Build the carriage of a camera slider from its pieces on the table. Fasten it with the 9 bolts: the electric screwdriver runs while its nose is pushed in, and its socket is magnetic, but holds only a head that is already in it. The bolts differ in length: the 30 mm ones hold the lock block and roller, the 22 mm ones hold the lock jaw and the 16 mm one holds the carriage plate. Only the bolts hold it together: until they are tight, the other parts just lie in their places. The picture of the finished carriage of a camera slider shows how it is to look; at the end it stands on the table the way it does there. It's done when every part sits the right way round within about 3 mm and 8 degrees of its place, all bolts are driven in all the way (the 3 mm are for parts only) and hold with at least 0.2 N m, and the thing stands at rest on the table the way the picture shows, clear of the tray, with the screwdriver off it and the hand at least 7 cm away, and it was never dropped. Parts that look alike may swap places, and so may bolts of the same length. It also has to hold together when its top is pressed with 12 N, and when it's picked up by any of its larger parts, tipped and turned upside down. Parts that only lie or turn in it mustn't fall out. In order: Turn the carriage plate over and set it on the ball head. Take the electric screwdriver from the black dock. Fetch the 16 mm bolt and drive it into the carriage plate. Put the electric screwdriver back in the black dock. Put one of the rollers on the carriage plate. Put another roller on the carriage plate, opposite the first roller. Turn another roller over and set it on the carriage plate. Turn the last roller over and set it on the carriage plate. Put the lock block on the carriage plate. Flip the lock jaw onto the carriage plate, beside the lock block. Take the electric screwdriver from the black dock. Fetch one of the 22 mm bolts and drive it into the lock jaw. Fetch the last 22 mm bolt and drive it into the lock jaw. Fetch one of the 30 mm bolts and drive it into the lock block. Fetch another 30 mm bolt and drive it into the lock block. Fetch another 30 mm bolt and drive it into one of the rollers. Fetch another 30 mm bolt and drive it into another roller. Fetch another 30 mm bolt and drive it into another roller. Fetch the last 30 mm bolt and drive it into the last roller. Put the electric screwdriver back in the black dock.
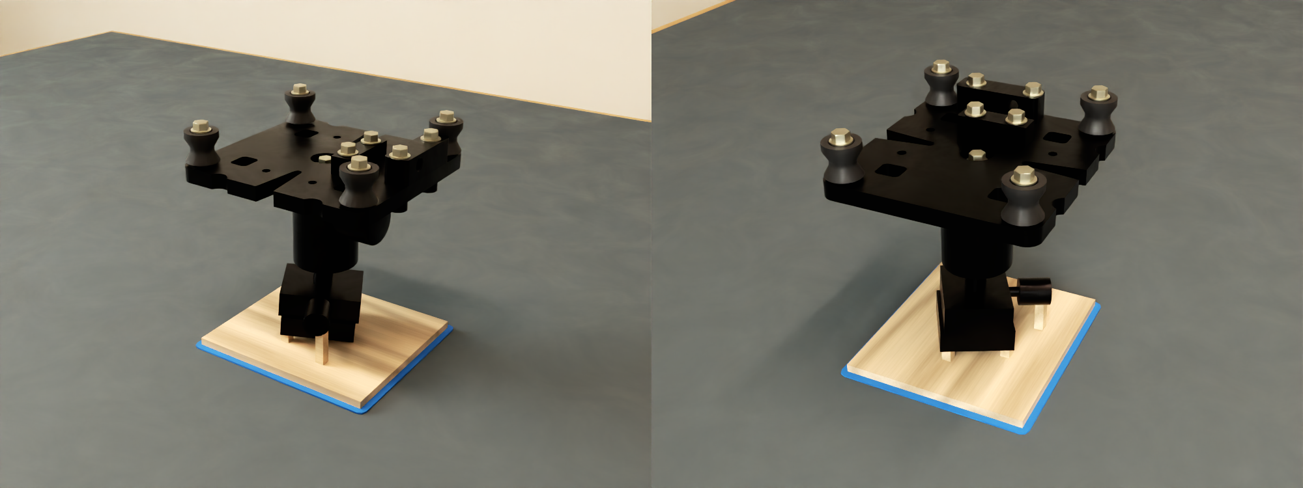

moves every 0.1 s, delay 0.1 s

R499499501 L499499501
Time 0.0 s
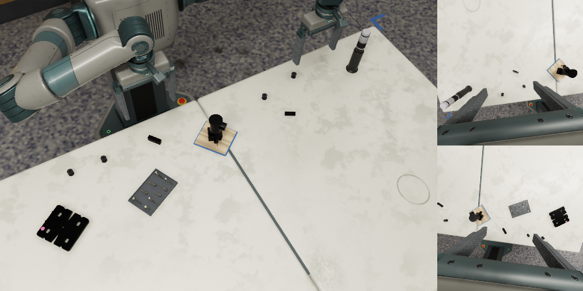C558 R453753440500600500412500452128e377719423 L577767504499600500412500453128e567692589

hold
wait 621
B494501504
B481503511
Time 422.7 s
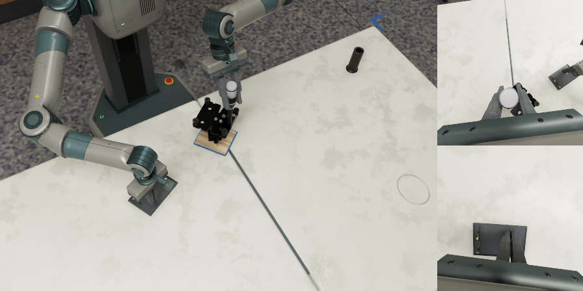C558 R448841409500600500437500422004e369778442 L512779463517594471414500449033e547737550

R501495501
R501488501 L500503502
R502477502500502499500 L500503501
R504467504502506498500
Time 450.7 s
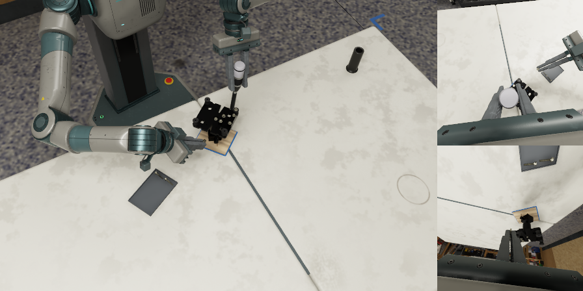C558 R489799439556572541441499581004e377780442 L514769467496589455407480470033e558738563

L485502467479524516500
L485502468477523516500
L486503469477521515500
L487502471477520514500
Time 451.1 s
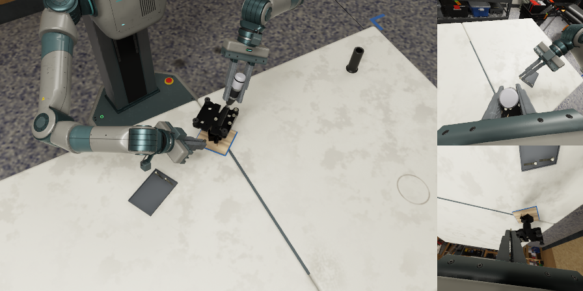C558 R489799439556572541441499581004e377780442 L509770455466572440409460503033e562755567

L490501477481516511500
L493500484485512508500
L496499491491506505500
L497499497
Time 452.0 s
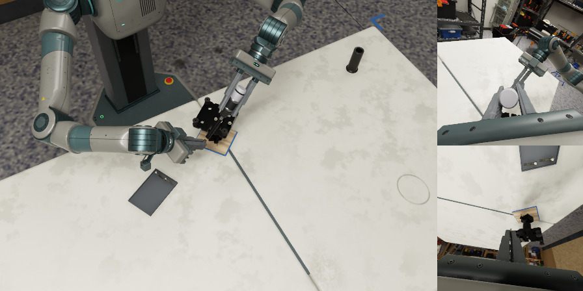C558 R489799439556572541441499581004e377780442 L506771449452558434414453522033e561769568

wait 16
R500498502
R502496503
R503494504
R503494504
R503494503 L500498501502498501500
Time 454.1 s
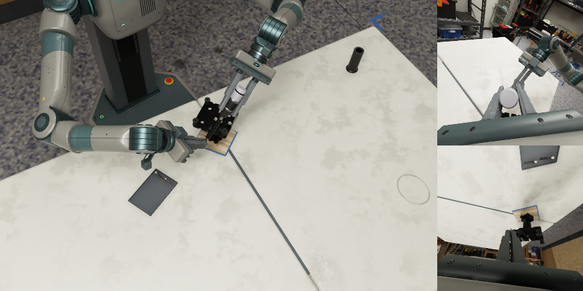C558 R489798440556572541441499581004e378779442 L506771449452558434414453522033e561769568

R503494503 L501499501506492504500
R503493504 L501499501509487507500
L501500501511483509500
L501501501512482509500
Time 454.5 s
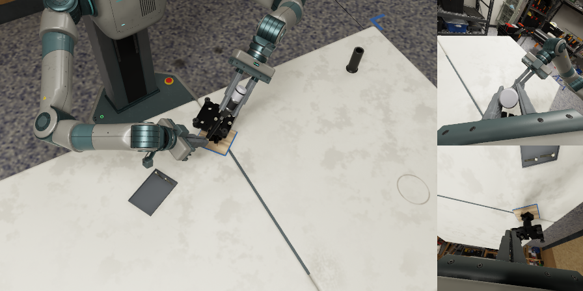C558 R490797441555573541441499581004e379778442 L507771449457561433417445504033e561766567

L501502501513481509500
R501497502 L501502501513481509500
L501502501513481509500
L501502501513481509500
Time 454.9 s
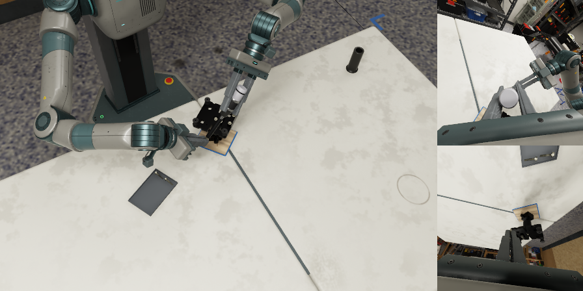C558 R490796441555573541441499581004e379778442 L508771449465567434425438477033e561762566

L500502501513481509500
L500502501513481509500
L500502502513481509500
L501502502513481509500
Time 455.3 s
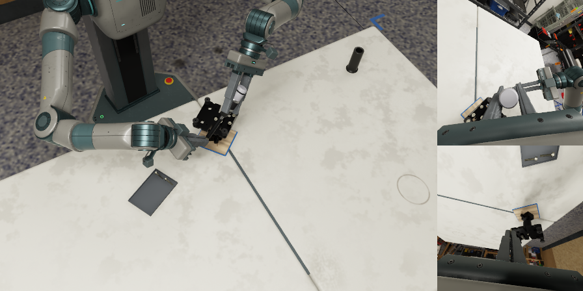C558 R490796441555573541441499581004e379778442 L509772450472573438440436452033e560757563

L500502502513481509500
L500502502513481509500
L501501503513481509500
L501501503513481509500
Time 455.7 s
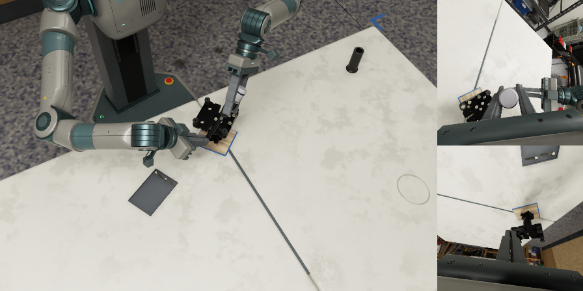C558 R491796441556572541441499581004e379778442 L509773450476579444461440431033e557753560

L501501504512481509500
L501500504511483507500
L500499503507489504500
L500499502
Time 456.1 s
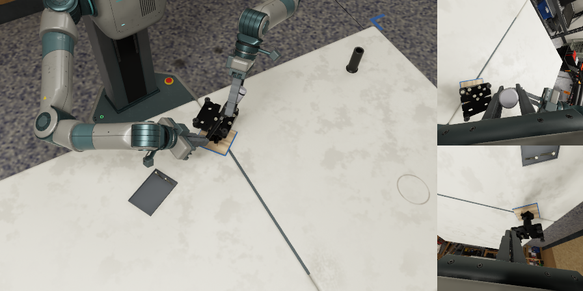C558 R491796441556572541441499581004e379778442 L509773450479584450479446419033e555750557

hold
hold
hold
Le497507495
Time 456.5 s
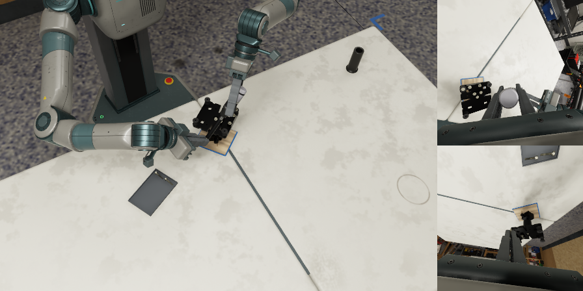C558 R491796441556572541441499581004e379778442 L509773450479584450479446419033e555750557

hold
hold
hold
hold
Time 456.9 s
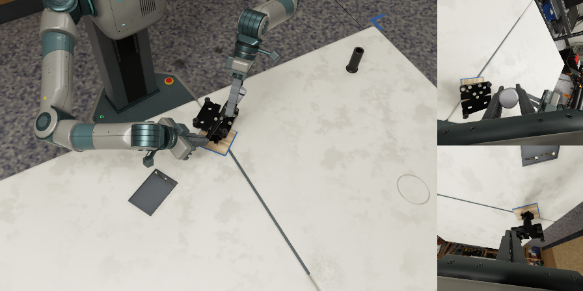C558 R491796441556572541441499581004e379778442 L509773450479584450479446419033e554752556

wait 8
R500499502500500500514
R500499502500500500508
hold
hold
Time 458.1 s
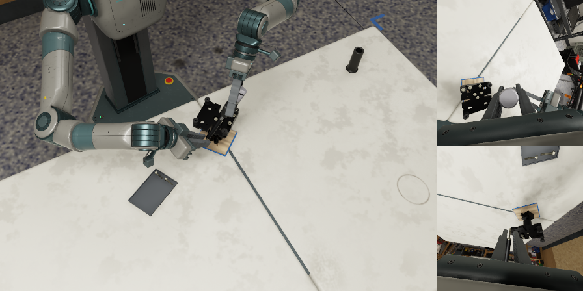C558 R491796441556572541441499581012e379778442 L509773450480584450479446418033e554751556

R498501500 L501495503
R494507497 L503490506500501499500
R488514494497496500500 L501486516501505494500
R480522491491489499500 L491486532503513485500
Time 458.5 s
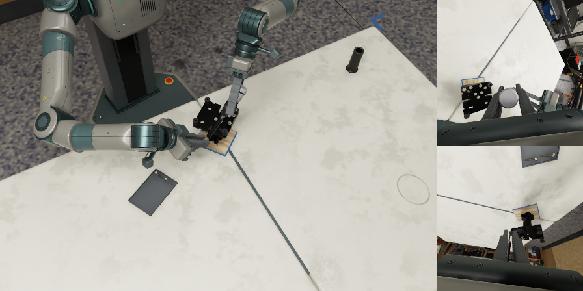C558 R489799440555573541441500580012e378779442 L510771452480585450477447419033e555750556

R473525491483479498500 L481487545505520476500
R468526493475470497500 L475487552506525471500
R466526496470463497503 L472487554508527469500
R466526498469460498500 L471486555510528470500
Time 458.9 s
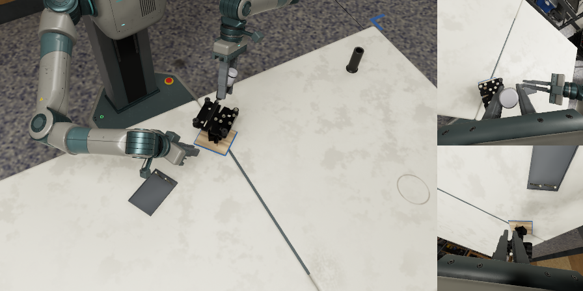C558 R478809437544582536417523550015e374780442 L501767470498592460438468429033e554739557

R466525498470458499497 L472487553512527471500e481450495
R466524499472456500500 L475493547512524474500e480444500
R465523499474454501500 L481502537510519480500e483452503
R465523498476453502500 L489511523506511489500
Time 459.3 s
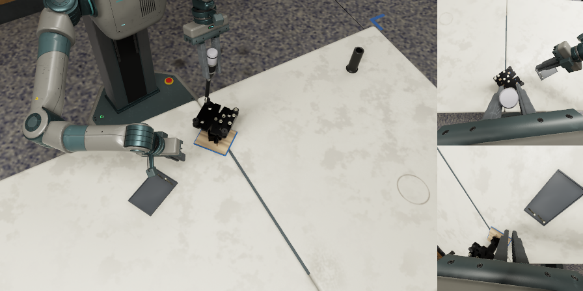C558 R466818435529592526405531493010e370780442 L493766485517594470416498447033e547722557

R466523498477452504500 L495513511503505496500
R467523497479452505500 L499510503
R469523497482456506500
R473526497486463505500
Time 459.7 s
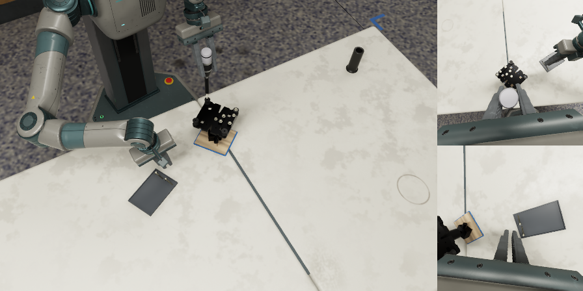C558 R456825434514598515421521443010e366779442 L493769486517594471414500449033e547721556

R481527499490474504500
R490526500 L500498502
R497520502
R500511501500499501500
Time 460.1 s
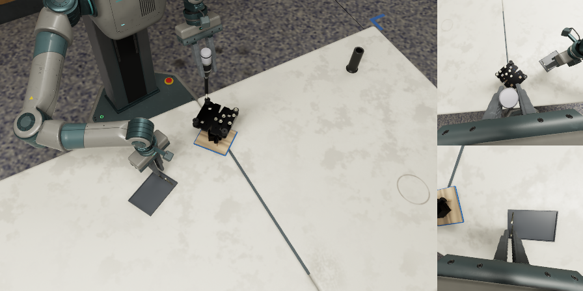C558 R451835433508599509435512425010e364782443 L493769486517594471414500449033e547721557

hold
hold
hold
hold
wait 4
